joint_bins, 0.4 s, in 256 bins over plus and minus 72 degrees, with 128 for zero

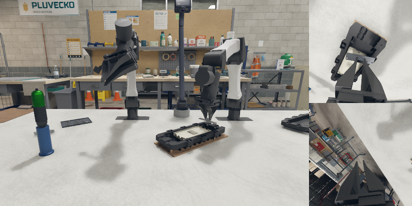R joints 6 -4 95 37 97 -64, 485 -317 261, 79 -4 -61, -55 38 -74, 15. L joints 40 18 91 65 85 1, 308 75 87, 3 -13 -99, 62 78 -8, 17. Camera 1019 -143 312, -97 -3 -22, -3 100 0

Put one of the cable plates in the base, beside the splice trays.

112 129 119 132 137 143 49 135 129 135 128 136 108 48
